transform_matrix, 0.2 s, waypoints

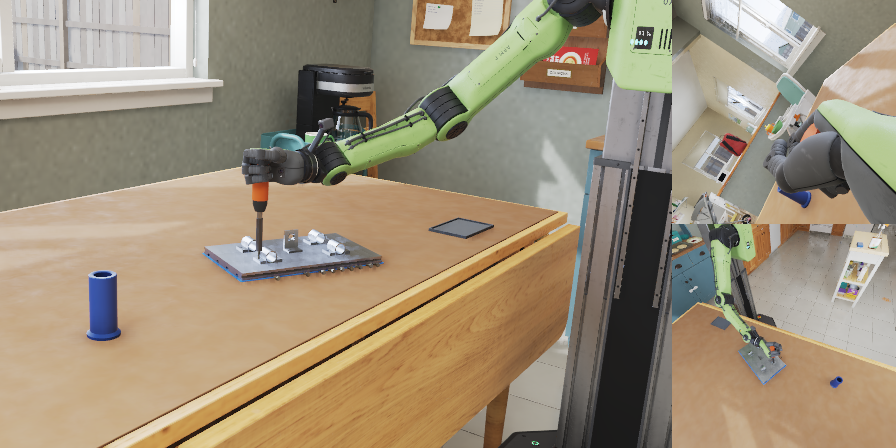R 615 -512 207, 88 47 4, 47 -88 -2, 0, tips 35 64 102, 20 38 68, 5 37 67, -9 34 61. Base. Camera 1667 365 466, -81 -54 -25, -57 82 5
matrix: -0.025 0.468 0.883 0.615 -0.037 -0.883 0.467 -0.512 0.999 -0.021 0.040 0.207; gripper: 0.000; thumb: 0.035 0.064 0.102; index: 0.020 0.038 0.068; middle: 0.005 0.037 0.067; ring: -0.009 0.034 0.061
base: 0.000 0.000 0.000

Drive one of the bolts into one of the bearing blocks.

matrix: -0.029 0.478 0.878 0.614 -0.032 -0.878 0.477 -0.510 0.999 -0.014 0.041 0.206; thumb: 0.034 0.065 0.102; index: 0.021 0.046 0.056; middle: 0.006 0.046 0.058; ring: -0.010 0.042 0.055
base: 0.000 0.000 0.001
